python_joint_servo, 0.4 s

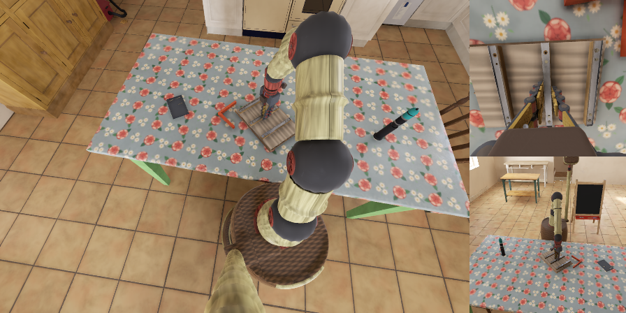R joints 19 21 35 88 0 37 -125, 570 -183 800, 0 0 -100, 96 29 0, 16. Torso joints 155. Base. Camera 33 170 1623, 38 -13 -91, -31 -95 0
arm.servo_j([0.326, 0.364, 0.606, 1.532, 0.002, 0.643, -2.190])
arm.gripper.move(0.016)
torso.move(0.155)
base.move(0.000, 0.000, 0.000)

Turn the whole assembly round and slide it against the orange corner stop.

arm.servo_j([0.325, 0.365, 0.608, 1.532, 0.002, 0.635, -2.186])
arm.gripper.move(0.001)
